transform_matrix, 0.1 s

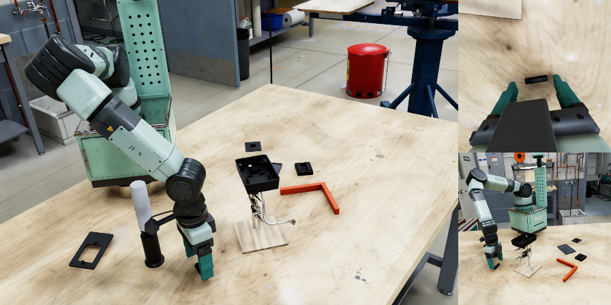R 431 190 34, 0 0 -100, 92 40 0, 76. Camera 1174 269 727, -87 2 -49, 7 99 -9
matrix: -0.397 0.918 -0.004 0.431 0.918 0.397 0.000 0.190 0.001 -0.004 -1.000 0.034; gripper: 0.076

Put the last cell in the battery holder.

matrix: -0.397 0.918 -0.003 0.434 0.918 0.397 0.001 0.191 0.002 -0.002 -1.000 0.025; gripper: 0.071
